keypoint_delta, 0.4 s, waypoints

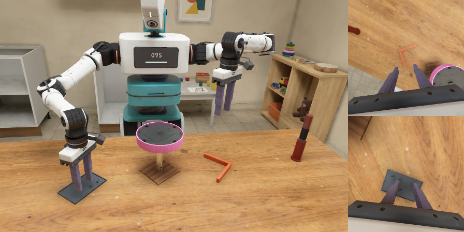R -299 613 683, -1 100 1, -32 1 -95, 48. L 207 387 866, 0 100 0, -70 0 -72, 52. Base. Camera 655, 2 44 90, 100 -4 0

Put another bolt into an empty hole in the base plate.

R495494504472498485523500530 L500500500500501501500501501 B500500500
